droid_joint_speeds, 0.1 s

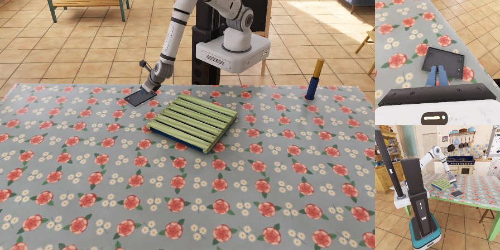R joints 90 50 103 -67 45 -52, -88 -553 834, -65 -9 -75, -28 95 14, 6. Torso joints 518. Base. Camera 957 -1316 1672, -54 55 -64, 72 69 0

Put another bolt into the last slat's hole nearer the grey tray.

[0.14, -0.25, 0.01, 1.50, -0.06, -1.44, 1.00, 0.000, 0.000, 0.000, 0.00]
